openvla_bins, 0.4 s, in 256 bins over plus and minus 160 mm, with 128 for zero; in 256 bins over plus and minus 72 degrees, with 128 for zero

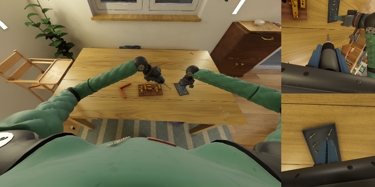R 390 -42 870, 1 60 80, -98 18 -12, 2. L 146 -90 677, 71 41 58, 71 -36 -61, 31. Camera 763, 0 -54 -84

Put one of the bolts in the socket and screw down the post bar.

102 136 97 107 160 184 1 128 128 128 128 128 128 49
